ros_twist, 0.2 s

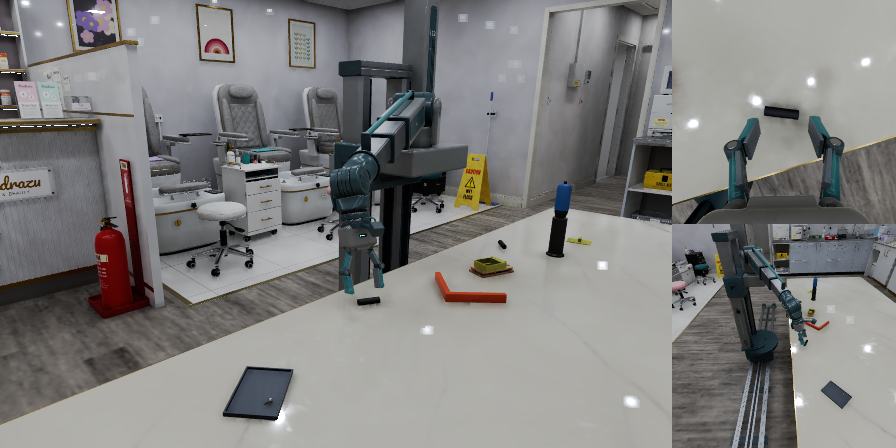R 422 -650 37, 30 -9 -95, -29 -96 0, 62. Base. Camera 1029 -1317 425, -70 67 -27, 69 72 0

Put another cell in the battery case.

twist: {linear: {x: 0.010, y: 0.004, z: 0.020}, angular: {x: 0.01, y: 0.09, z: 0.00}}
gripper: {position: 0.062}
cmd_vel: {linear: {x: 0.000, y: 0.000}, angular: {z: 0.00}}
